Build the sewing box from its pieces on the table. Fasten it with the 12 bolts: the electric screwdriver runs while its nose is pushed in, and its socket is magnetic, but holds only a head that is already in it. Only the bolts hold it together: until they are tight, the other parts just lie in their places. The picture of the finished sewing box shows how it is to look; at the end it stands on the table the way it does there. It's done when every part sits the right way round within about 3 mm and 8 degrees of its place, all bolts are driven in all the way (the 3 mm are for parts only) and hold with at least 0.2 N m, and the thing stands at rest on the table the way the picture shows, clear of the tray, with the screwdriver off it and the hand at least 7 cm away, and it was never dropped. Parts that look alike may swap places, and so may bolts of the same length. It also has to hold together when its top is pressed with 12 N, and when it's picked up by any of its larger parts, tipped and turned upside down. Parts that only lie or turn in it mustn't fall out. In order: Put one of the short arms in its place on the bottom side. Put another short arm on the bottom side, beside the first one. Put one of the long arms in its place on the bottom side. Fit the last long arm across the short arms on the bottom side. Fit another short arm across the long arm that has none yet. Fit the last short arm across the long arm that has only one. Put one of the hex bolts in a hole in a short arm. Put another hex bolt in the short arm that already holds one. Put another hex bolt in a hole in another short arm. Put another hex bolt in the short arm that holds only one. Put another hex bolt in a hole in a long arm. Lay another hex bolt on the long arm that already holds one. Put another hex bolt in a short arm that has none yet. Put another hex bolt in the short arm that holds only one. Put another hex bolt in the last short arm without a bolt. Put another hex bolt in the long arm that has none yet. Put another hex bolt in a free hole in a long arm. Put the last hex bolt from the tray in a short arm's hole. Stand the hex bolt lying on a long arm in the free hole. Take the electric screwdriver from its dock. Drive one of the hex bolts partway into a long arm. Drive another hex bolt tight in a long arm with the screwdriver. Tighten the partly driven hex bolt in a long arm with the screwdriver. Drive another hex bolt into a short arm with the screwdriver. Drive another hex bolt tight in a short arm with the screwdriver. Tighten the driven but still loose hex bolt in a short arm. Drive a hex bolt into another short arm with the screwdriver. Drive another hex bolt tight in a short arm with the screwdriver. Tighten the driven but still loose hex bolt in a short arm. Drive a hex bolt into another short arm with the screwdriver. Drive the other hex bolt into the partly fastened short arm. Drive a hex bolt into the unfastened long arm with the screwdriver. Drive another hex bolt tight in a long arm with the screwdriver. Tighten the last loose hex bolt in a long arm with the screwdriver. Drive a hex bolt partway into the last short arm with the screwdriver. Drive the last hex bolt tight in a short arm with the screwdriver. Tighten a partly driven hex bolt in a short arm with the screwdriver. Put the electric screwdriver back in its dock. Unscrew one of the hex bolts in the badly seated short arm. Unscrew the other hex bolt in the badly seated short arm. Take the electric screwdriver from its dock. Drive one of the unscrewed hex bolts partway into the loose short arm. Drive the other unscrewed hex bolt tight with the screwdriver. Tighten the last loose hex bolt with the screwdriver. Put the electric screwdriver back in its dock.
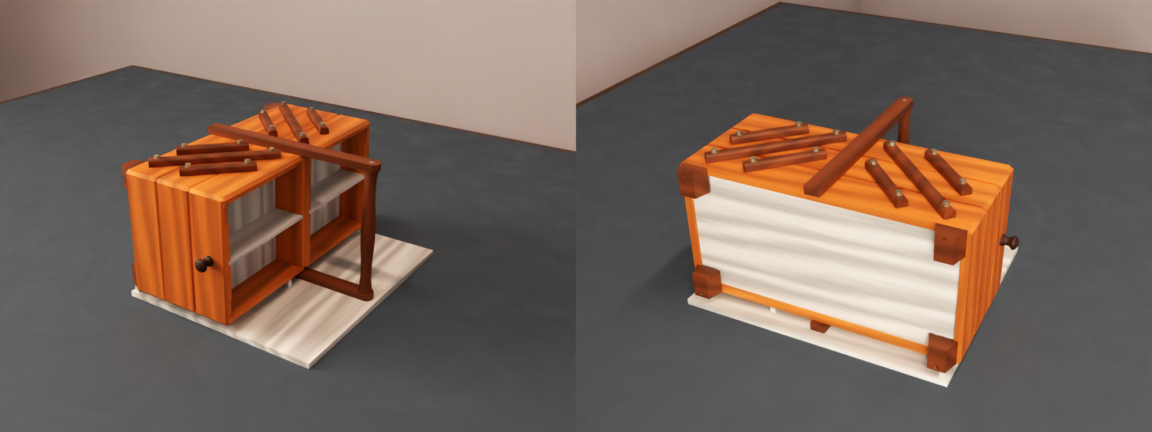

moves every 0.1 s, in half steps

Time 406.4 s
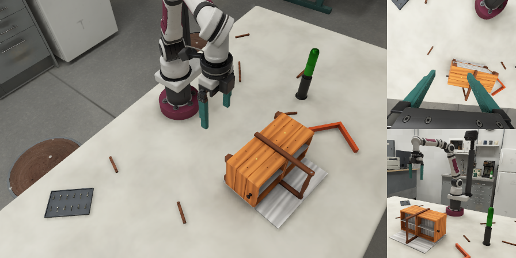C551 R507645378500600499564500577080

hold
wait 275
R496498495497502500500
R491498491494504499460
R485510483494508499460
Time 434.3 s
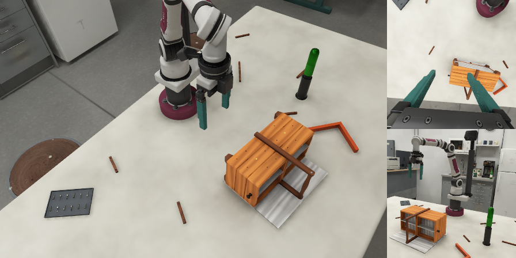C551 R506645377501600497566502575074

R478526474493510500460
R471548464493514500463
R465566459494518499500
R462578458497520500500
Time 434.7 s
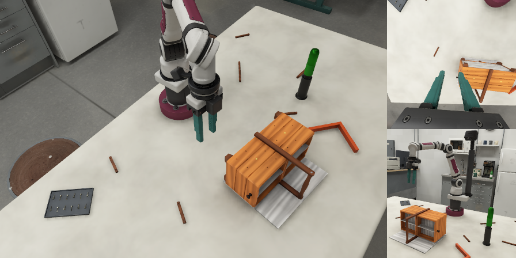C551 R499656369501600493574504567030

R462584461498520501500
R461586464501520502500
R462584468501518502500
R465586469500518500500
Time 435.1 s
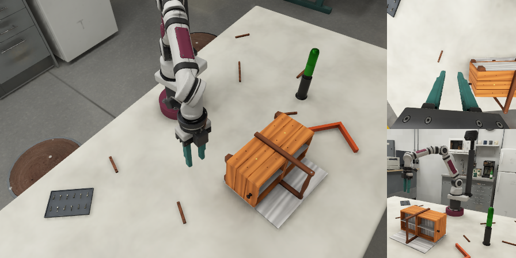C551 R491675362499600495582504556030

R468588469500520500500
R465588469500520500500
R465590469500518500500
R466590473500518500500
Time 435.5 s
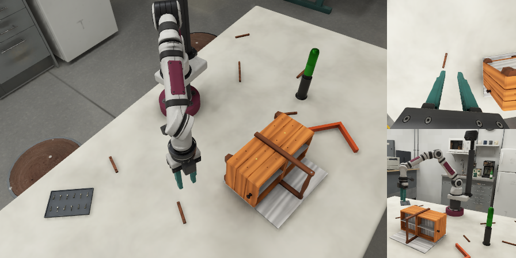C551 R484694355499600496590502544030

R469590478502516499500
R473590480502514499500
R477588482500514500500
R483578487500510500500
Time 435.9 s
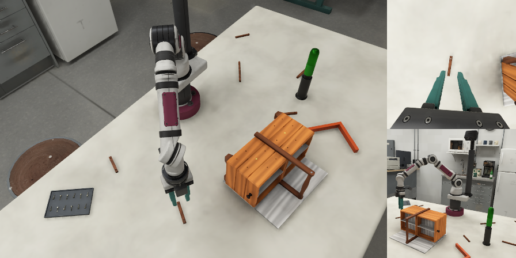C551 R479713351500600498594501535030

R489564491500506500500
R494542495500504500500
R498522497
R500510500
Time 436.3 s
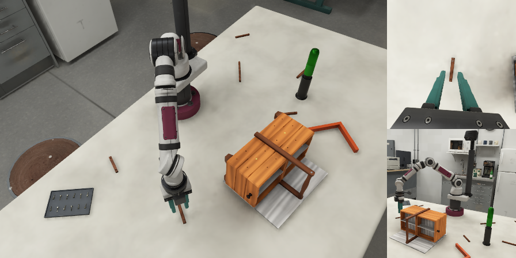C551 R478721350500600499595500532030

hold
hold
hold
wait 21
R502504499
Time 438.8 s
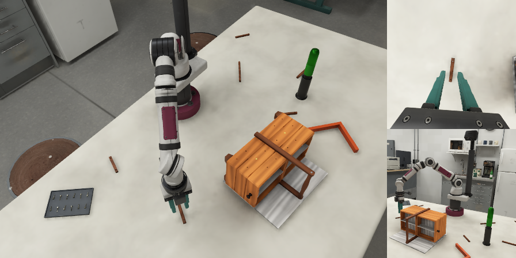C551 R478721351500600499595500533030

R503514498500502500500
R503526498500502500492
R502532499500502500500
R500530500
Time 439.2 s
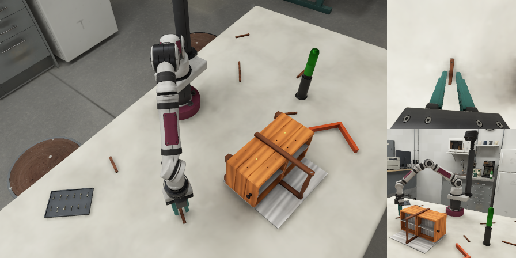C551 R478727350500600499595500531022

R498522501
R498512501
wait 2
R500500500500500500485
hold
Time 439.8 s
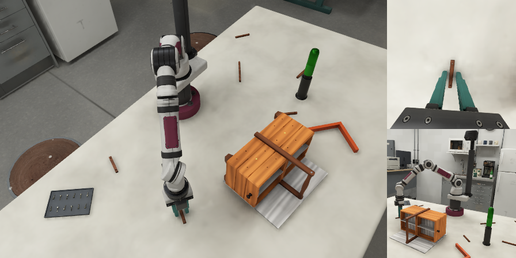C551 R478729350500600499595500531022

hold
hold
hold
hold
hold
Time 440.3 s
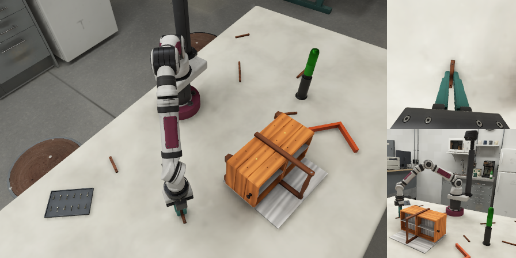C551 R478729350500600499595500531009

R500500500500500500496
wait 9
R500498500
R502494499
R502486499
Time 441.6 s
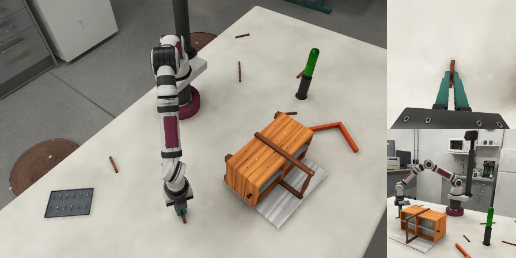C551 R478728350500600499595500531009

R503476498500498500500
R510462493497494500500
R519450489494490499500
R531442485493482500500
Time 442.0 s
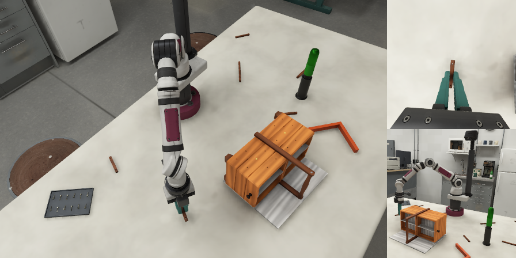C551 R480721349500600496594501535009

R543434481490474500500
R557432476490468500500
R571432476490464500500
R579434480491460501500
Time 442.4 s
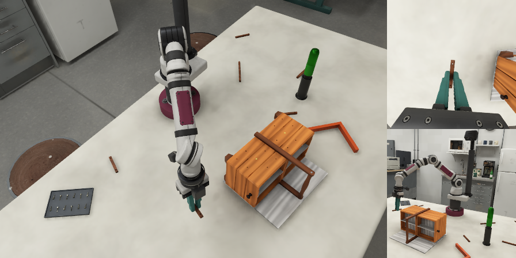C551 R492706344501599489583505555009

R584436486493458500500
R586440497494458499500
R586446510496458501500
R584448523498456501500
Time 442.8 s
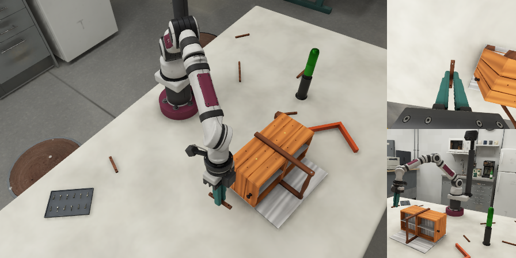C551 R510693344503599485562509578009

R580452536501454502500
R574458551505454504500
R570466563506454505500
R563478570509456506500
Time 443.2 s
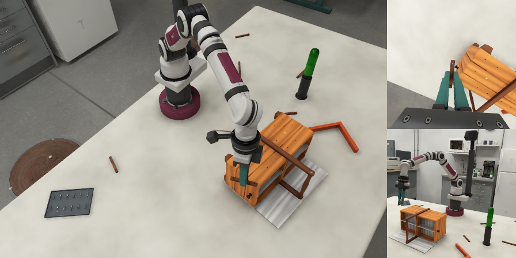C551 R526684354505599488532509594009

R552492571512458506500
R539508561514466505500
R527520544514476505500
R516522525510486503500
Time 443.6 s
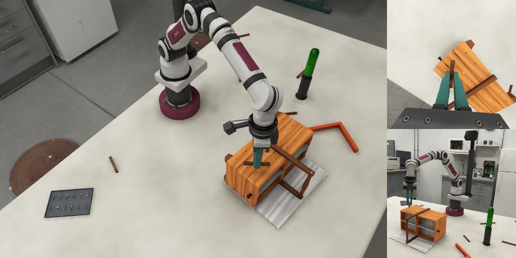C551 R535684366502600497507502600009

R507520510504494502500
R502512503
hold
hold
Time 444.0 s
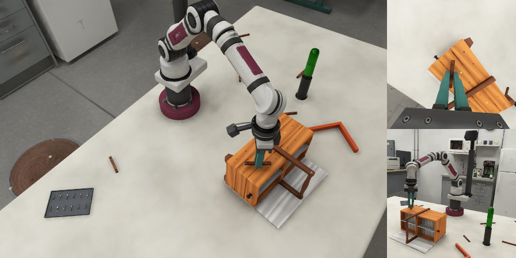C551 R536687368501600499505501600009

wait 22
R500502500
R500506500
R502510499
R502514499
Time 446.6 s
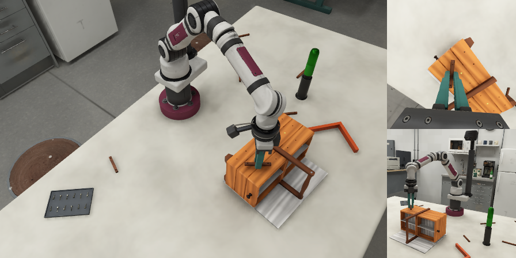C551 R536688367501600499505501600009

R502516499
R500514500
R500510500499498498500
hold
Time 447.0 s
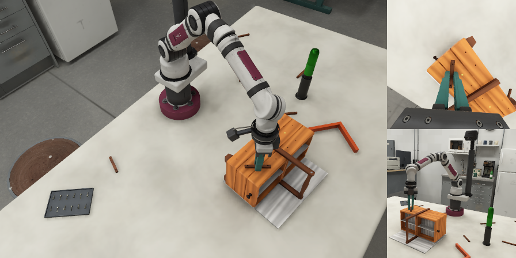C551 R537691367501600499504501600009

R500504500
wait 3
R498504501500500500515
R498504501500500500507
hold
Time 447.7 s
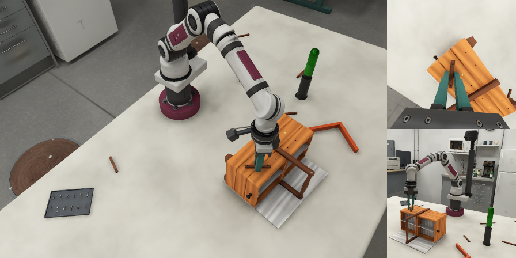C551 R537691367502600499504501600013

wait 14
R499502498
R499498498
R499492498498500501500
R500484497
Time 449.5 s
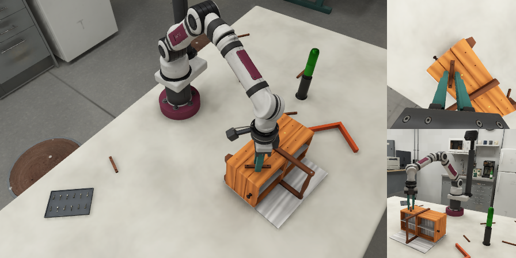C551 R536690367501600499504501600016

R503474500497500500514
R508460504496500498500
R519448513494500495500
R535442524491498494500
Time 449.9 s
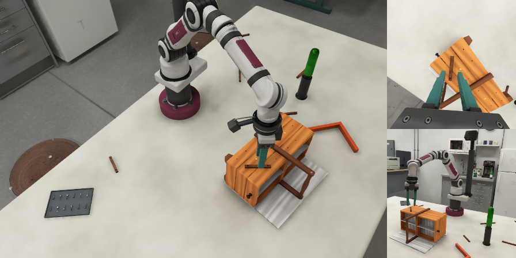C551 R538682369503600496504504600030

R548446539490496493500
R558456557491496491500
R565472569494496492500
R569492576497496492500
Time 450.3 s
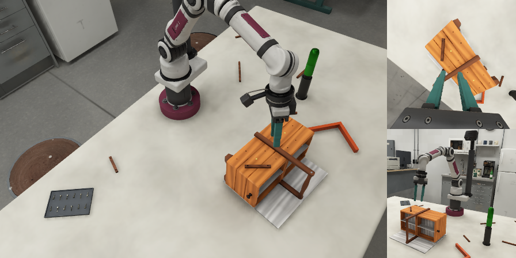C551 R550673380509599489502511599030

R569508581500496493500
R563518583503496493500
R559524588504496495500
R554528595504496495500
